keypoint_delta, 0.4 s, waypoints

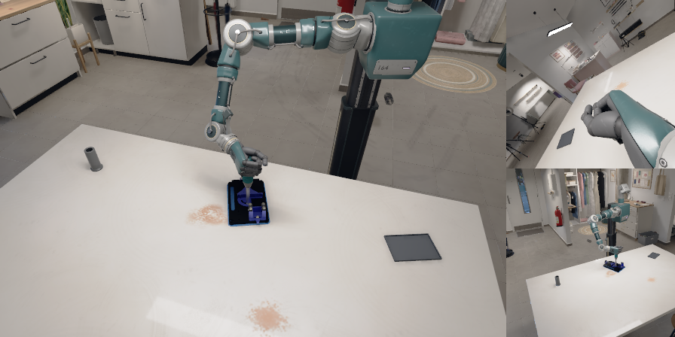R 51 669 766, 97 18 -19, -20 4 -98, 0, tips 34 65 102, 21 42 64, 5 37 68, -9 30 67, -20 28 67. Base. Camera 886, 0 66 75, 100 0 0

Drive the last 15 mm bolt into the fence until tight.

R498501505501498499501498499t499501499i500500500m500505488r498513483l499511481 B500500500
